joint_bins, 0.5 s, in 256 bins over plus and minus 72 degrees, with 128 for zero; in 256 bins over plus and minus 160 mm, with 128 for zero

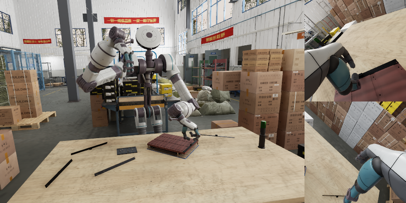R joints 68 57 -22 112 63 -105 32, 619 -386 605, 0 0 -100, 100 0 0, 119, tips 21 -13 152, 30 130 154, 6 130 155. L joints 39 16 -54 94 -8 -101 84, 668 52 82, 7 8 -99, -76 -64 -11, 9, tips 24 -38 134, 26 -79 135, 8 -54 93. Torso joints 568. Base. Camera 1761 -704 630, -91 38 -19, 39 92 -3

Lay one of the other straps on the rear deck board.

128 128 128 128 128 128 128 255 128 128 128 128 128 128 128 128 128 124 155 131 155 145 145 108 18 128 128 128 128 128 128 128 128 128 128 128 128 128
